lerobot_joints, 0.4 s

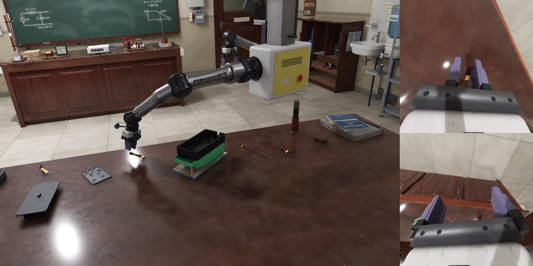R joints 85 16 -64 95 86 -115 77, 505 -28 350, 0 0 -100, 0 -100 0, 94. L joints 41 92 -82 60 106 -46 -11, 262 841 50, 6 21 -98, 37 -91 -17, 24. Torso joints 307. Base. Camera -1236 1260 779, 79 -46 -41, -52 -85 -6
{"right_j1.pos": 84.7, "right_j2.pos": 15.6, "right_j3.pos": -63.5, "right_j4.pos": 94.5, "right_j5.pos": 86.5, "right_j6.pos": -115.3, "right_j7.pos": 76.9, "right_grip.pos": 100, "left_j1.pos": 40.7, "left_j2.pos": 91.7, "left_j3.pos": -82.4, "left_j4.pos": 60.2, "left_j5.pos": 106.3, "left_j6.pos": -45.6, "left_j7.pos": -11.5, "left_grip.pos": 26, "t1.pos": 307.0, "forward.pos": 0.0, "left.pos": 0.0, "turn_left.pos": 0.0}

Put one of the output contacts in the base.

{"right_j1.pos": 84.7, "right_j2.pos": 15.6, "right_j3.pos": -63.5, "right_j4.pos": 94.5, "right_j5.pos": 86.5, "right_j6.pos": -115.3, "right_j7.pos": 76.9, "right_grip.pos": 100, "left_j1.pos": 40.0, "left_j2.pos": 85.8, "left_j3.pos": -82.1, "left_j4.pos": 51.6, "left_j5.pos": 108.6, "left_j6.pos": -45.8, "left_j7.pos": -15.4, "left_grip.pos": 20, "t1.pos": 307.0, "forward.pos": -0.1, "left.pos": 0.0, "turn_left.pos": 0.0}
